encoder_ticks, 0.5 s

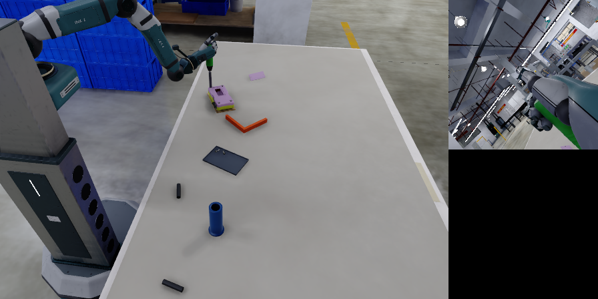R joints 45 75 83 -82 86, 598 -492 1005, 98 -13 16, -17 -96 21, 0, tips 67 94 80, 21 38 72, 5 36 70. Torso joints 710. Base. Camera -753 -730 1551, 74 10 -66, 13 -99 0
2562,2898,2992,1110,3024,0,67,94,80,21,38,72,5,36,70,710,0,0,2048

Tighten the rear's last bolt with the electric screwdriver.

2564,2912,2980,1105,3030,0,65,95,80,22,40,66,5,39,61,710,0,0,2048
